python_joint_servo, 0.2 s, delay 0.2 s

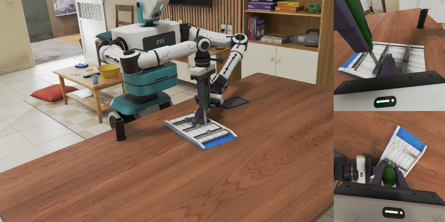R joints 92 17 -83 84 -90 97 -125, 486 -44 127, 1 0 -100, 21 -98 0, 35. L joints 80 35 -112 104 118 -4 135, 450 -75 29, 19 -87 -46, -98 -21 -1, 0. Torso joints 269. Base. Camera 1553 -1097 722, -73 57 -39, 64 76 -7
right.servo_j([1.600, 0.295, -1.446, 1.474, -1.564, 1.699, -2.176])
right.gripper.move(0.035)
left.servo_j([1.395, 0.609, -1.960, 1.816, 2.052, -0.071, 2.349])
left.gripper.move(0.000)
torso.move(0.269)
base.move(0.000, 0.000, 0.000)

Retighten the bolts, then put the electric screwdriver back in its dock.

right.servo_j([1.596, 0.291, -1.449, 1.455, -1.563, 1.699, -2.190])
right.gripper.move(0.000)
left.servo_j([1.392, 0.605, -1.963, 1.808, 2.052, -0.077, 2.350])
